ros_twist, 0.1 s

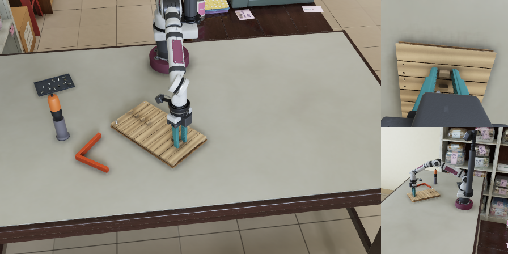R 529 -6 32, 0 0 -100, 67 -75 0, 27. Camera 1654 -99 1130, -73 8 -67, 12 99 -1

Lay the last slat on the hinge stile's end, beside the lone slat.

twist: {linear: {x: 0.000, y: 0.000, z: 0.000}, angular: {x: 0.00, y: 0.00, z: 0.00}}
gripper: {position: 0.030}
